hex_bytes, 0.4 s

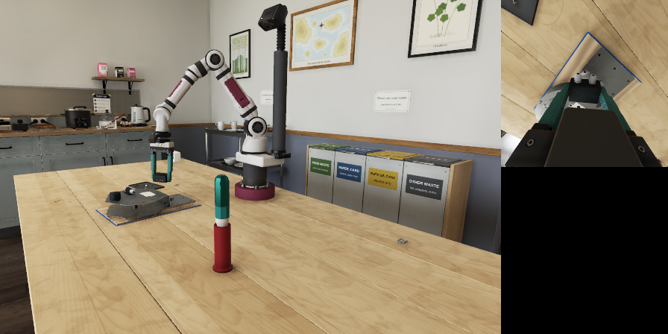R -345 276 1207, -5 100 -4, 97 4 -25, 56. Camera 377, 0 19 98, 100 -1 0

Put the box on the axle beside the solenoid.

44F80689783B78FD8D667
